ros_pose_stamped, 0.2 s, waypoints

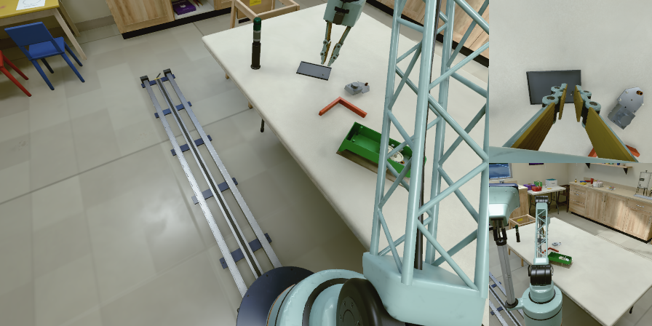R 1008 -116 71, 0 0 -100, -48 -87 0, 18. Base. Head 2 57. Camera 50 213 664, 55 2 -84, 4 -100 0
pose: {position: {x: 1.0083, y: -0.1158, z: 0.0709}, orientation: {x: 0.968, y: -0.250, z: 0.000, w: 0.001}}
gripper: {position: 0.0182}
base: {forward: 0.0000, left: 0.0000, turn_left: 0.000}
head: {pan: 0.043, tilt: 0.989}

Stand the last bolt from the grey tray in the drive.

pose: {position: {x: 1.0063, y: -0.1149, z: 0.0709}, orientation: {x: 0.973, y: -0.229, z: -0.006, w: 0.012}}
